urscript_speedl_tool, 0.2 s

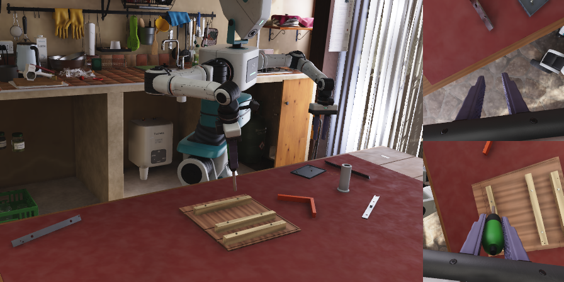R 100 508 1439, 15 94 29, 16 27 -95, 30. L 556 602 2119, 0 100 1, -97 0 -26, 34. Base. Camera 702, 2 29 96, 100 -5 0

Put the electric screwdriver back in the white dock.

speedl(in_tool([0.206, -0.080, 0.034, -0.12, -0.08, 0.01]), a=5) # right
rq_move(255) # right
speedl(in_tool([0.128, -0.014, 0.023, 0.00, 0.03, -0.31]), a=5) # left
rq_move(187) # left
set_base([0.000, 0.000, 0.00])
